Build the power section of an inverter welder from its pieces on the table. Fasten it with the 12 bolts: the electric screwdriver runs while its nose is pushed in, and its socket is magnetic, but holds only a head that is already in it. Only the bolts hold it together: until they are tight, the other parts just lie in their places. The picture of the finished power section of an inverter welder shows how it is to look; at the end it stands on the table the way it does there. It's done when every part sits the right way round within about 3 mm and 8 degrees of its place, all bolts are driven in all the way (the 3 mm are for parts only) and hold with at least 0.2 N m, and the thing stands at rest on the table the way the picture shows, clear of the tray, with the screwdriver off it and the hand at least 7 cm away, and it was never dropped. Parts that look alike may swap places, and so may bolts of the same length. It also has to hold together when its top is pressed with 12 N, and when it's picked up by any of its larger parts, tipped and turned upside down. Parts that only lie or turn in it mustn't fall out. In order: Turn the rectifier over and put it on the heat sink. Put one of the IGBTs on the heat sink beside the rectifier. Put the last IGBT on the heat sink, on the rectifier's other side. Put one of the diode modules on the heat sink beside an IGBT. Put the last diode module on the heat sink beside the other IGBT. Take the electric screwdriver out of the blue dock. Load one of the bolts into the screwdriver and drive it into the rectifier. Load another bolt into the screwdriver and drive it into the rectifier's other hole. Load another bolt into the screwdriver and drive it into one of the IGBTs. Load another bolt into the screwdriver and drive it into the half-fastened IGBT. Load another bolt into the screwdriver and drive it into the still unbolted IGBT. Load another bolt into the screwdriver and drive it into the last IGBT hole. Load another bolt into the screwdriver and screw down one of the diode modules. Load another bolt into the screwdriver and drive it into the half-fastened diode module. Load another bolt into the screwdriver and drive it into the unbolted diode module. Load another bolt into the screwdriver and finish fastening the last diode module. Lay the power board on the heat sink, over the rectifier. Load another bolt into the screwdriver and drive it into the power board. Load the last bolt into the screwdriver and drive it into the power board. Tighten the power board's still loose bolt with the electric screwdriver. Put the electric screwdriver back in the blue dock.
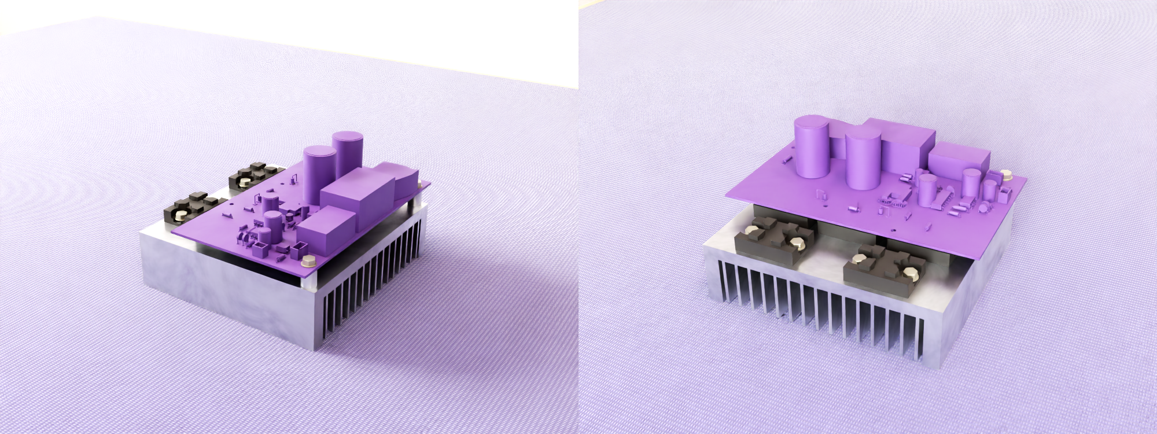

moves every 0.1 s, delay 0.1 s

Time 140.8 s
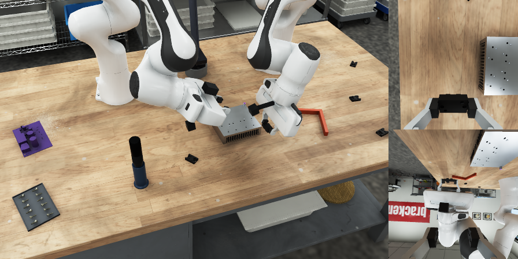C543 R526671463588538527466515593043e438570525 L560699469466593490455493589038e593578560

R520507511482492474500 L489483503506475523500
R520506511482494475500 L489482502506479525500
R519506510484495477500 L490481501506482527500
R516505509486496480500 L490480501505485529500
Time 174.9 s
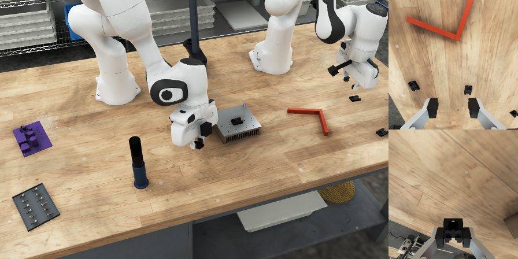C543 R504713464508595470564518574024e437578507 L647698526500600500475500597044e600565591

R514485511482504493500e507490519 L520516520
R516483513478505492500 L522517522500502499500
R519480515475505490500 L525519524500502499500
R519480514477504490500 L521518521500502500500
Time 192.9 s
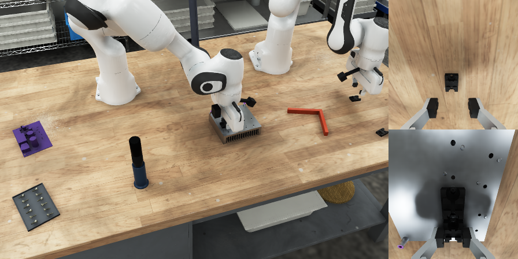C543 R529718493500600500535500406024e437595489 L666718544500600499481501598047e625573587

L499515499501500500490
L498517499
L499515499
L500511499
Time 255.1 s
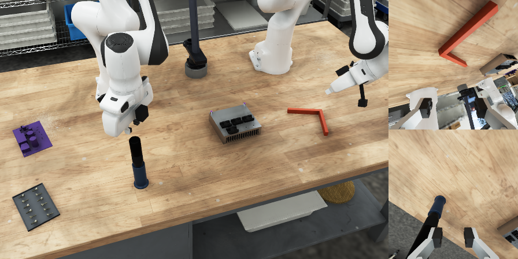C543 R454685451500600500545500589031e433565545 L632700521442578523435472429062e612572575

L547506528499497489500
L544507529499497490500
L542508531499497490500
L540507533499497490500
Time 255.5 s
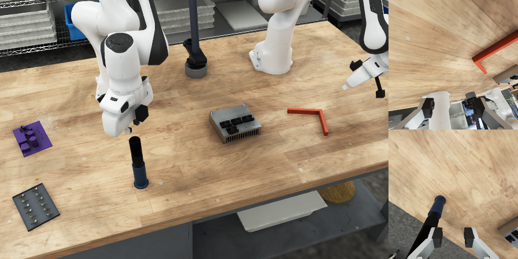C543 R454685451500600500545500589031e433565545 L648703532450585519435479427056e614571578

L539506535499497490500
L537506536499497491500
L534505538498497491500
L532504542498497491500
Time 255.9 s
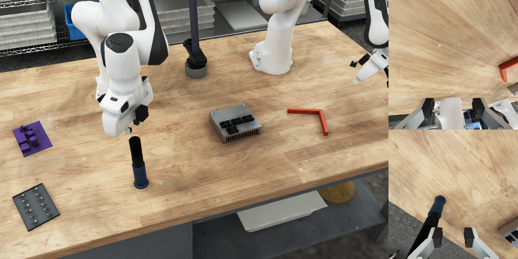C543 R454685451500600500545500589031e433565545 L665705548462591515436486424056e617570584

L529504544498497491500
L526505545499496491500
L524505547499496491500
L523505549498497491500
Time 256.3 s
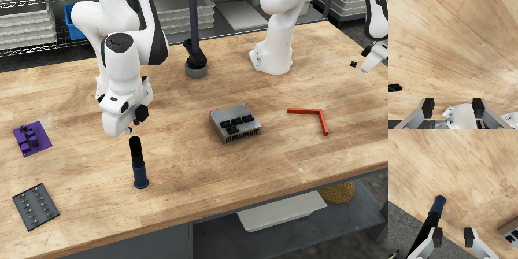C543 R454685451500600500545500589031e433565545 L676707567472596511439491421056e618569590

L521506551497497491500
L517506552498496490500
L512505548498496491500
L507504537498497492500
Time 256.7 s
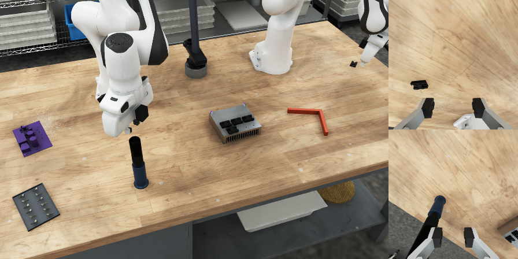C543 R454685451500600500545500589031e433565545 L683709586483598506442495419056e619569595

L504504527499498494500
L503503523499498495500e502500510
L504503522499498495500
L503505523499497495500
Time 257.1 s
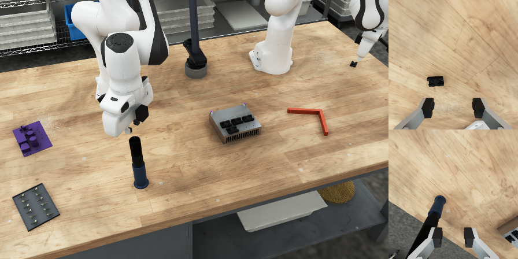C543 R454685451500600500545500589031e433565545 L685711599492600503445498417056e620569600

L502507522499498496500
L501508522498498496500
L501509520498498495500
L501510519498498496500
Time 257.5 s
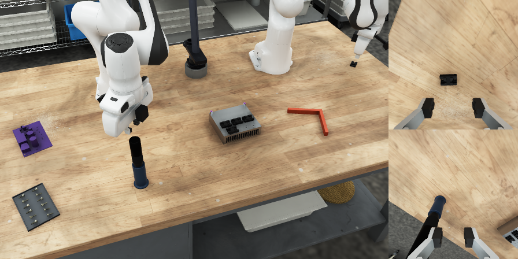C543 R453685451500600500545500589031e433565545 L686714607498600501447500415056e623570607

L501510513499499497500
L501509506e510505511
L500506501
hold
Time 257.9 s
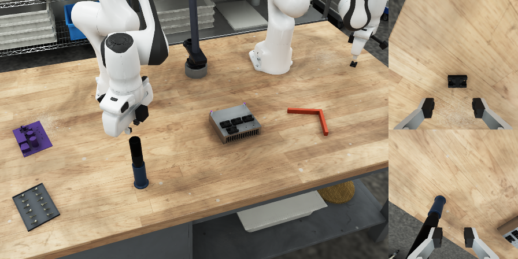C543 R454685451500600500545500589031e433565545 L686717611500600500448500415056e627572612

L500500500
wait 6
L500501500
L500504499
L499508498500499500496
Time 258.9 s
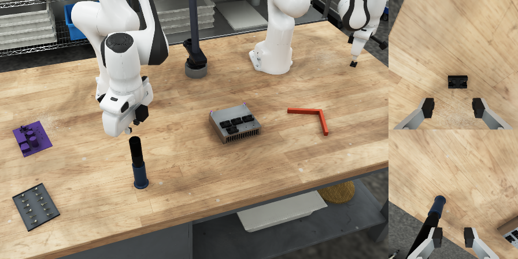C543 R454685451500600500545500589031e433565545 L686718611500600500448500415056e628572612

L498512497e512507508
L498515496499500501494
L498517496
L498516497e517511505
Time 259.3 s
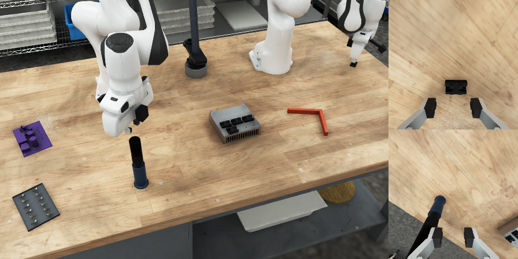C543 R454685451500600500545500589031e433565545 L686722610500600500448500414050e632574614

L499513498
L500508499e509506505
L499505499
L500502501
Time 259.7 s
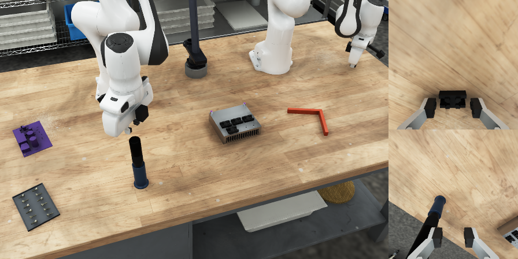C543 R454684451500600500545500589031e433565545 L685728609499600500448499415050e638578616

hold
hold
hold
L500500500500500500460
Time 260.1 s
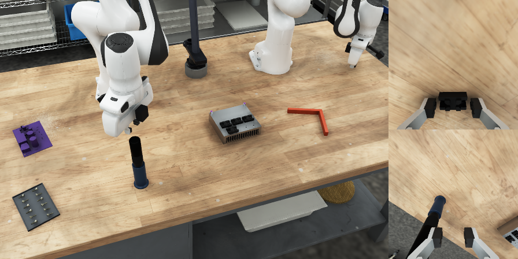C543 R454685451500600500545500589031e433565545 L685728609500600499448499415050e638578616

L500500500500500500460
L500500500500500500460
L500500500500500500490
L500500500500500500490
L500500500500500500490
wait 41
R500500500500500499505 L500499500
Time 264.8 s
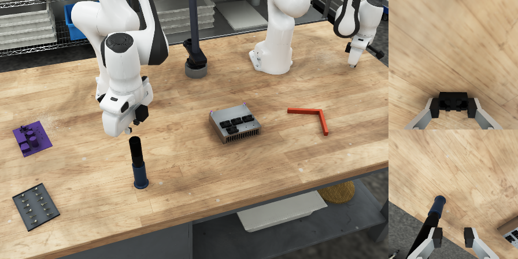C543 R454685451500600500545500589031e433565545 L685728609500600499448499415038e638578616

R499499499499500496500 L500497500
R498499497497500492510 L500492499500499500500
R498498496494499487500 L500487498500498500500
R497497494492499482509 L500483495500495500500
